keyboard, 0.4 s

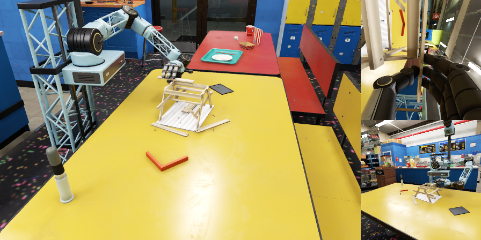R -66 558 1468, -27 0 -96, 0 -100 0, 2, tips 0 -15 176, 30 12 179, 0 11 178, -30 10 179. Base. Camera 729, 0 49 87, 100 1 0

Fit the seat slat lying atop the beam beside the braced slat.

> d34 r14 w33 k1 j1 x2
